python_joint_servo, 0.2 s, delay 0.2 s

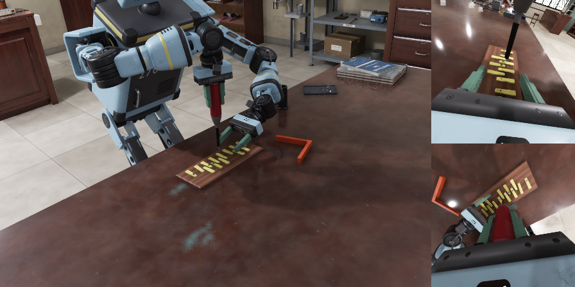R joints 125 23 -83 84 -85 100 -98, 553 -105 232, -1 0 -100, -35 -94 0, 33. L joints 91 24 -85 77 -41 36 -83, 549 -58 56, 0 -94 -33, -100 0 0, 75. Torso joints 375. Base. Camera 1437 -889 731, -66 58 -48, 69 72 -8
right.servo_j([2.190, 0.407, -1.442, 1.472, -1.485, 1.751, -1.709])
right.gripper.move(0.033)
left.servo_j([1.595, 0.423, -1.477, 1.338, -0.709, 0.625, -1.449])
left.gripper.move(0.075)
torso.move(0.375)
base.move(0.000, 0.000, 0.000)

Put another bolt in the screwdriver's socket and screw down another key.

right.servo_j([2.154, 0.464, -1.454, 1.520, -1.510, 1.727, -1.722])
right.gripper.move(0.000)
left.servo_j([1.896, 0.271, -1.853, 1.338, -0.912, 0.491, -0.992])
left.gripper.move(0.090)
